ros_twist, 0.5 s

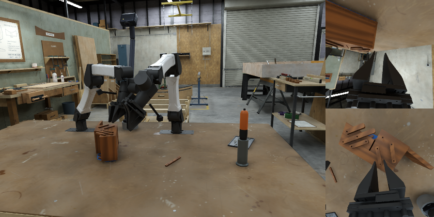R 352 29 148, 33 -16 -93, -49 -87 -2, 20. L 456 154 145, 40 -60 -69, 84 55 1, 25. Camera 1331 450 419, -96 -17 -21, -17 99 -3

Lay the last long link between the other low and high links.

right_twist: {linear: {x: 0.003, y: -0.058, z: 0.042}, angular: {x: 0.55, y: 0.07, z: -0.65}}
right_gripper: {position: 0.039}
left_twist: {linear: {x: -0.002, y: 0.211, z: -0.111}, angular: {x: 0.45, y: 0.47, z: 0.60}}
left_gripper: {position: 0.025}
